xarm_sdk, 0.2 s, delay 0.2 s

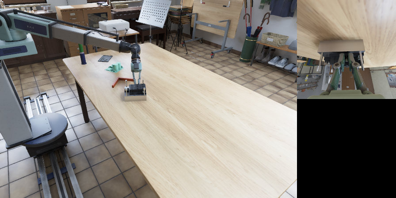R 643 -677 822, -29 -55 -78, 89 -45 -1, 11. Base. Camera 109 -1648 1428, 45 70 -55, 84 -54 1
arm.set_servo_cartesian([643.2, -676.8, 822.4, -179.6, 38.6, 63.3])
arm.set_gripper_position(97)
base.move(0.0, 0.0, 0.0)

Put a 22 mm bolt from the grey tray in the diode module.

arm.set_servo_cartesian([643.2, -676.8, 822.5, -179.6, 38.6, 63.3])
arm.set_gripper_position(84)
